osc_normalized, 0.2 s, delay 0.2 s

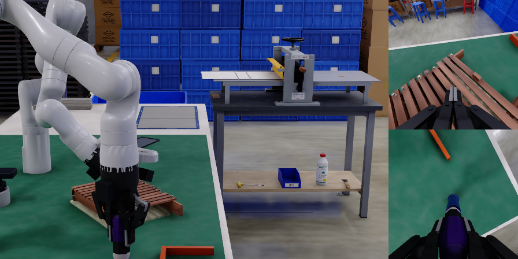R 460 -617 177, 0 1 -100, 82 -57 -1, 34. L 428 -86 86, 71 0 -70, -9 -99 -9, 0. Camera 585 -1731 669, 2 97 -24, 100 -2 0

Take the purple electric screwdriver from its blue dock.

[0.000, 0.000, 0.000, 0.000, 0.000, 0.000, 0.44, 0.000, 0.000, 0.000, 0.000, 0.000, 0.000, 1.00]
